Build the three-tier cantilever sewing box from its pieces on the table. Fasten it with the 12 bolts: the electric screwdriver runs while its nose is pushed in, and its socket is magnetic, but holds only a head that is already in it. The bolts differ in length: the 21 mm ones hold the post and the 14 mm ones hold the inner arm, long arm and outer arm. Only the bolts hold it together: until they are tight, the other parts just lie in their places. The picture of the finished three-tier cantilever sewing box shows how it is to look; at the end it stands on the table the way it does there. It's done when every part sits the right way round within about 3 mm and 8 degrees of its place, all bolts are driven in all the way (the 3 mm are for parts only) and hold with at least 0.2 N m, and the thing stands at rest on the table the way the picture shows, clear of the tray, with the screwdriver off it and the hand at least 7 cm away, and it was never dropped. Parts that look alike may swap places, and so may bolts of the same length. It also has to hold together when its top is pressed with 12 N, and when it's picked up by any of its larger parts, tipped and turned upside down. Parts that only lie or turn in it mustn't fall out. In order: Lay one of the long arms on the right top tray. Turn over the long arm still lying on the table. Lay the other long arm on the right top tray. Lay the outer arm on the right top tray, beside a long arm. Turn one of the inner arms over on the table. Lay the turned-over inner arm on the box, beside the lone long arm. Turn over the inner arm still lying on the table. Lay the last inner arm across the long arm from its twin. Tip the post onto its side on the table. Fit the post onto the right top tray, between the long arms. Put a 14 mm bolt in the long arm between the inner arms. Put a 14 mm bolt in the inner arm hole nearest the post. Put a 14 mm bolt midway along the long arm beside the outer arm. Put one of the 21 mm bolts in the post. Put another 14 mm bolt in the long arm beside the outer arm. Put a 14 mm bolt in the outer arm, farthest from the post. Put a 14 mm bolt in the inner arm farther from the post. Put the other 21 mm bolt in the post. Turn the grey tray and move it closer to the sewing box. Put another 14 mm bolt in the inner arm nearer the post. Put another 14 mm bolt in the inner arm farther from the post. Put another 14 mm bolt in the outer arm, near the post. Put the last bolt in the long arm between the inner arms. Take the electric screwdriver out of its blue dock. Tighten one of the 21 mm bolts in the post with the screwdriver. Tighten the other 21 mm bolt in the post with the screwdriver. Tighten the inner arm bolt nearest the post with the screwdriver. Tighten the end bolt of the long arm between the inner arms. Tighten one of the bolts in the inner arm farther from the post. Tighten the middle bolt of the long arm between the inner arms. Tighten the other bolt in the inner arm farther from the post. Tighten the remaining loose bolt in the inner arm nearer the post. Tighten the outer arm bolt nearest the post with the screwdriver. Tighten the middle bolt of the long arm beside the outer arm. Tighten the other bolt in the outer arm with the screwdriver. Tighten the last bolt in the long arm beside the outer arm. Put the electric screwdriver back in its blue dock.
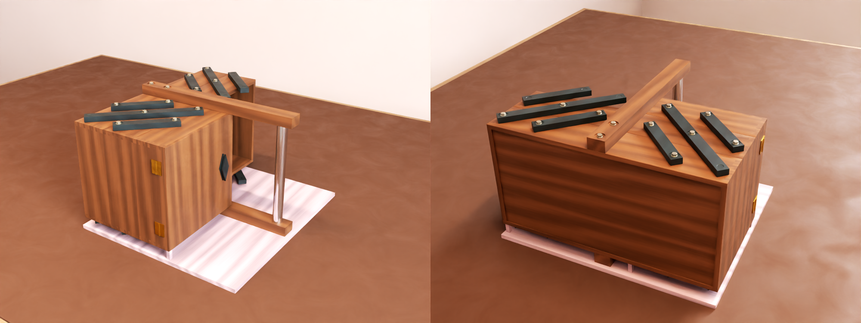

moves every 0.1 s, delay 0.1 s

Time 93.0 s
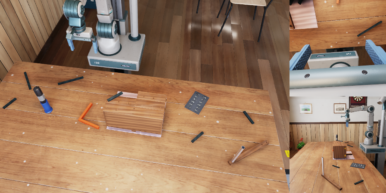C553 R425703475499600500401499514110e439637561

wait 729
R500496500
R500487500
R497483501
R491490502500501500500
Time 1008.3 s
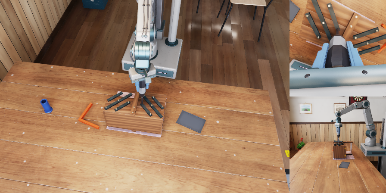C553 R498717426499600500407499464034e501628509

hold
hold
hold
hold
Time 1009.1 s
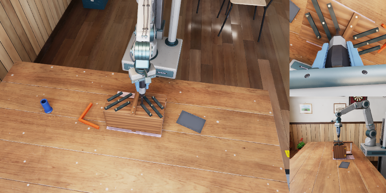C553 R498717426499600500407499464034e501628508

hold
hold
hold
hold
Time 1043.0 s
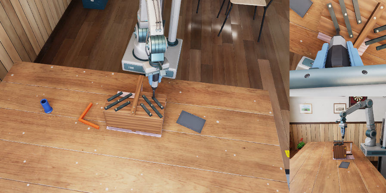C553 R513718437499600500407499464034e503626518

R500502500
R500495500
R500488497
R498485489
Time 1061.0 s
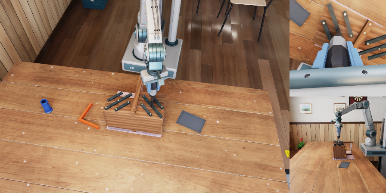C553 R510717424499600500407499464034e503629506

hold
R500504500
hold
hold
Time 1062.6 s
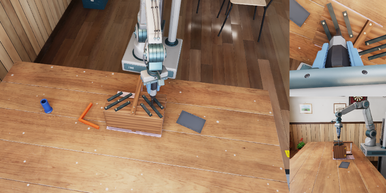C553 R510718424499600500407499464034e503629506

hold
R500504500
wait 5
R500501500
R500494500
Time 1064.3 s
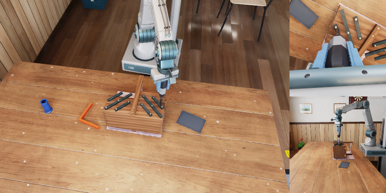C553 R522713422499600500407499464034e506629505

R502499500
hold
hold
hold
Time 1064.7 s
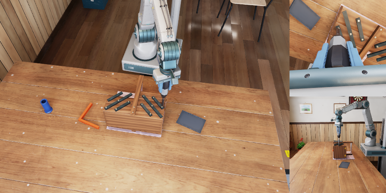C553 R524713421499600500407499465034e506630504

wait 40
R499500500
R499501500
R499502500
R499502500
R499502500
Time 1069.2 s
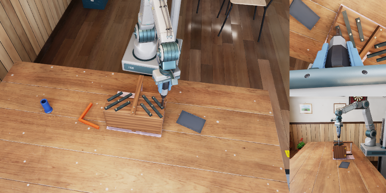C553 R523714421499600500407499464034e506630504

R499501500
R500501500
hold
R501501501
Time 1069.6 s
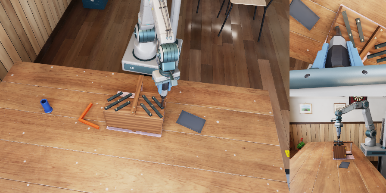C553 R523715421499600500407499465034e506630504

hold
R501502501
R501503500
hold
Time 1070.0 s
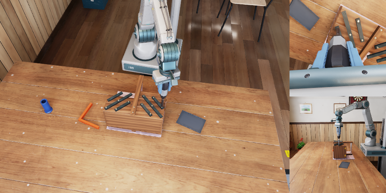C553 R523715421499600499406498465034e507630504

R501503500
R501504501
hold
R500504500
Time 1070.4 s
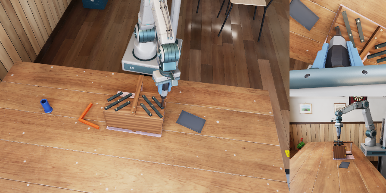C553 R523716421498600499406498465034e507630504

R500504500
hold
hold
hold
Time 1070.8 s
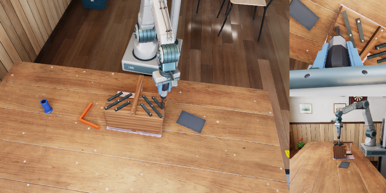C553 R523716421499600500407499464034e507630504

R500504500
hold
hold
hold
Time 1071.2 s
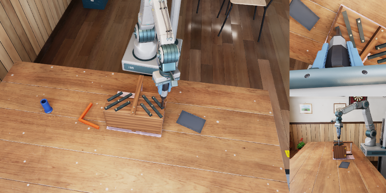C553 R523716421499600500407499464034e507630504

hold
hold
hold
hold
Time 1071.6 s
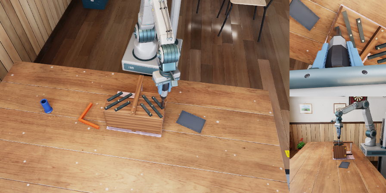C553 R523716421499600499407499464034e507630504

hold
hold
R500504500
hold
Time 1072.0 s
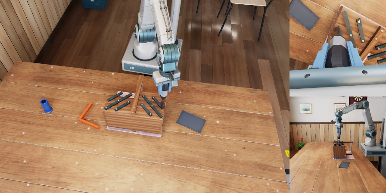C553 R523716422499600500407499464034e507630504

hold
hold
hold
R500503500500500499490
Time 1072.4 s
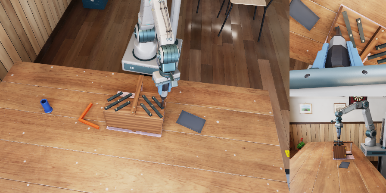C553 R523717421499600500407499464034e507630503

R500503500500500499490
R500504500500501500490
R500504500500501500490
hold
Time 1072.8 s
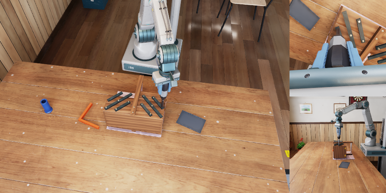C553 R523717421499600500406499465034e507630504

hold
hold
hold
hold
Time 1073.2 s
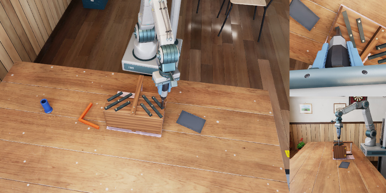C553 R523717421499600500406499465034e507630503

hold
hold
R500504500
R500504500
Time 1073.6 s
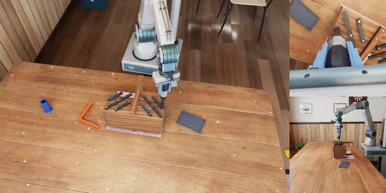C553 R523717421499600500406499465034e507630503

hold
hold
hold
R500504500
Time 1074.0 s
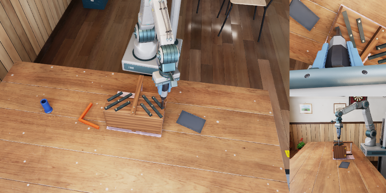C553 R523717421499600500406499465034e507630503

hold
hold
hold
hold
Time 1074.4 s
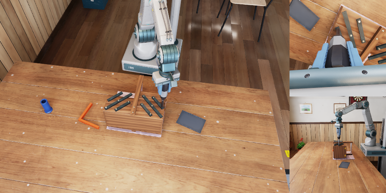C553 R523717421499600500406499465034e507630503

R500504500
hold
hold
hold
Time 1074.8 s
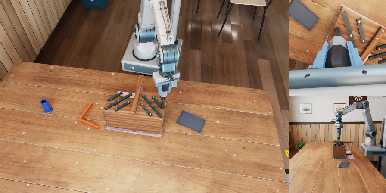C553 R523717421499600499406499465034e507630503

hold
hold
R500504500
hold
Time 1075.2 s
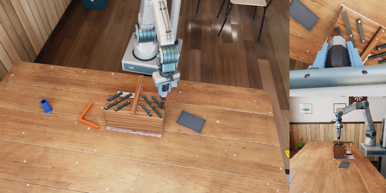C553 R523717421499600500407499465034e507630503

hold
R500504500
R501505500
hold
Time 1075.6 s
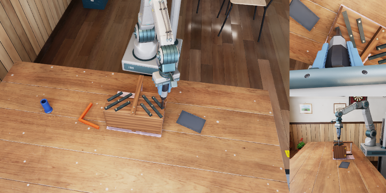C553 R523717421499600500406499465034e507630503

hold
hold
hold
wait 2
R500500500
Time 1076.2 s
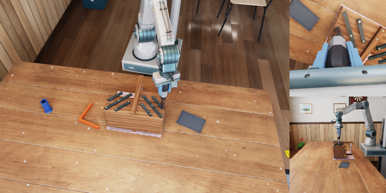C553 R523718421499600500406499465034e507630503

R500492500
R496486498
R490484494
R481486488
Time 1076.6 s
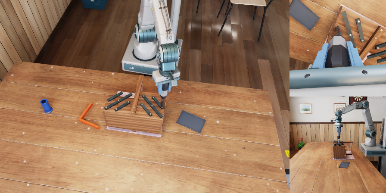C553 R522713420499600500406499465034e506630504

R474492482
R472497480
R475500482
R482502487
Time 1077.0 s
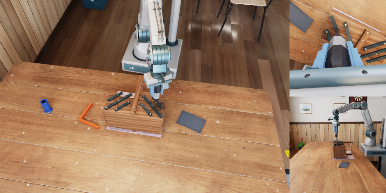C553 R513712414499600500406499465034e505631500

R488503491
R493503495
hold
hold
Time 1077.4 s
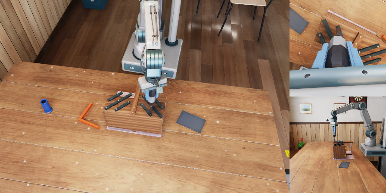C553 R508713410499600500406499465034e503633496

hold
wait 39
R500500500
R500502499
R500503499
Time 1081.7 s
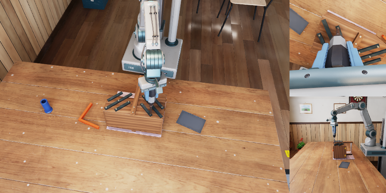C553 R508714410499600500406499465034e503633496

R500502500
R500501501
R500500501
R500501500
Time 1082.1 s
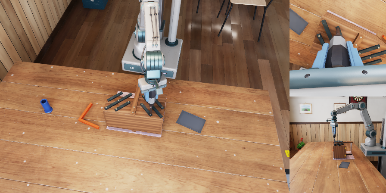C553 R508715410499600500406499465034e503633495

hold
R500500501
R500501501
hold
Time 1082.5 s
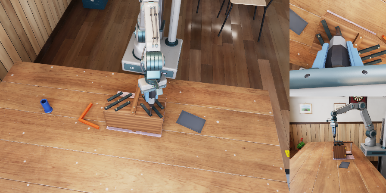C553 R508715410499600500406499465034e503633495

R500502500
R500503500
R500503500
R500504500
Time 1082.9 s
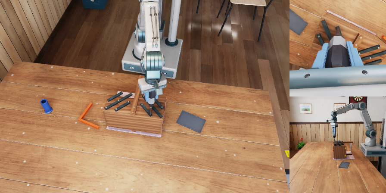C553 R508716410499600499406499465034e503633495

R500504500
R500504500
R500504500
hold
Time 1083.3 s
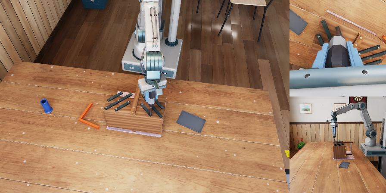C553 R508716410499600499406499465034e503633495

hold
hold
R500504500
hold
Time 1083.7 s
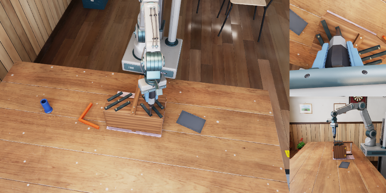C553 R508716410499600500406499465034e503633495

hold
hold
hold
hold
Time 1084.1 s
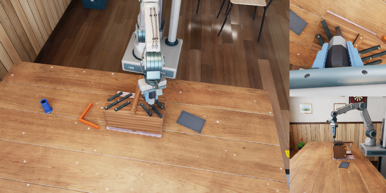C553 R508716410499600500406499465034e503633495

hold
R500504500
hold
hold
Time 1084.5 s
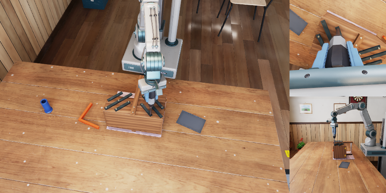C553 R508716410499600500406499465034e503633495

hold
R500504500
hold
hold
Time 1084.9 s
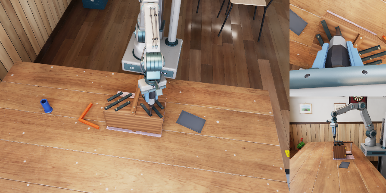C553 R508717410499600500406499465034e503633495

hold
hold
R500504500
hold
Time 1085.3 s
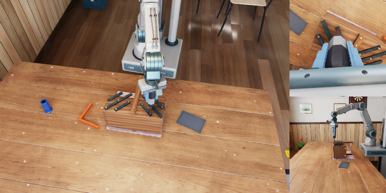C553 R508717410499600500406499465034e503633495

hold
hold
hold
hold
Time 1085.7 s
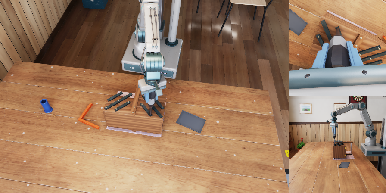C553 R508717410499600500406499465034e503633495

R500504500
hold
hold
R500504500
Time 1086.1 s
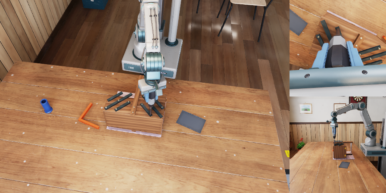C553 R508717410499600500406499465034e503634495

hold
hold
R500504500
hold
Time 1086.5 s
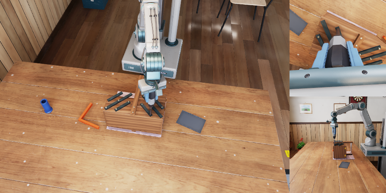C553 R508717410499600500406499465034e503634495

hold
R500504500
hold
hold
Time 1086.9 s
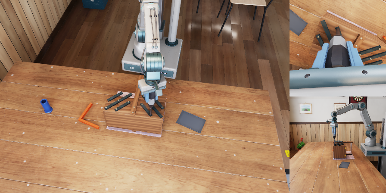C553 R508717410499600500406499465034e503634495

R500504500
hold
hold
R500505500
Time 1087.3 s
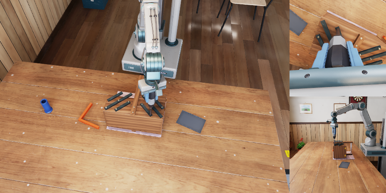C553 R508717410499600500406499465034e503634495

hold
R500505500
hold
hold
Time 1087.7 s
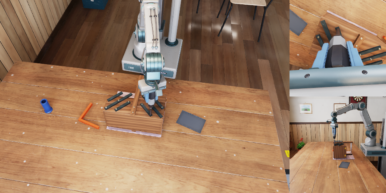C553 R508718410499600500406499465034e503634495

hold
hold
hold
hold
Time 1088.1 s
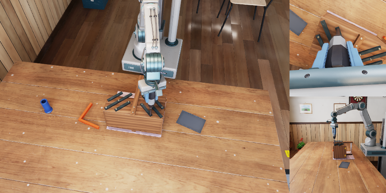C553 R508718410499600500406499465034e503634495

R500500500
R500492500
R496486503
R488481508
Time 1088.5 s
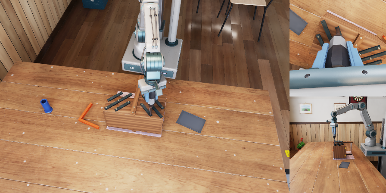C553 R508716410499600500406499465034e503634495

R475481516
R464486522
R459492525
R459496525
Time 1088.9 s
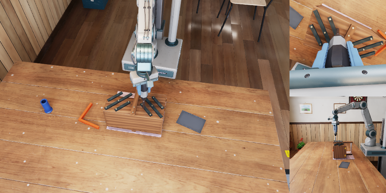C553 R497710417499600500406499465034e501631501

R465501522
R471506518
R479508513
R486508509
